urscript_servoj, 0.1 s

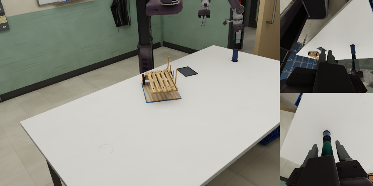R joints -7 66 27 55 -1 30 8, 543 -127 162, 4 -1 -100, 1 -100 1, 60. L joints 26 58 23 98 48 41 1, 328 197 209, -16 -63 -76, 97 -26 0, 10. Torso joints 911. Base. Camera 81 -2105 794, -13 87 -47, 99 10 -8
servoj([-0.1306, 1.1523, 0.4646, 0.9650, -0.0196, 0.5154, 0.1437]) # right
rq_move(91) # right
servoj([0.4504, 1.0104, 0.4010, 1.7117, 0.8462, 0.7238, 0.0161]) # left
rq_move(228) # left
set_torso([0.911])
set_base([0.000, 0.000, 0.0000])

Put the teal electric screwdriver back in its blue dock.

servoj([-0.1281, 1.1497, 0.4638, 0.9664, -0.0143, 0.5178, 0.1373]) # right
servoj([0.4498, 1.0107, 0.4002, 1.7114, 0.8446, 0.7244, 0.0181]) # left
set_base([0.000, 0.000, 0.0001])
